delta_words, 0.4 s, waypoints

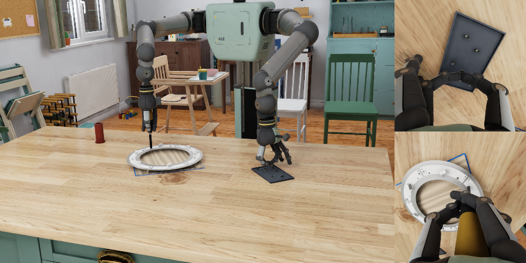R -222 507 1782, 1 100 -7, 8 7 99, 21, tips 0 -3 143, 23 -9 140, 0 36 147, -23 -9 141. L 250 594 1532, 7 99 -8, -81 1 -59, 0, tips 0 9 128, 23 -78 145, 0 -5 130, -23 -84 143. Base. Camera 622, -1 28 96, 100 4 0

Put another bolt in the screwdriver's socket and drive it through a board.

R down 7 away 3 tipaway 0 close 15t500517490i500502501m500472493r500500500 L right 0t500496497i500499500m500507496r500496497 B500500500
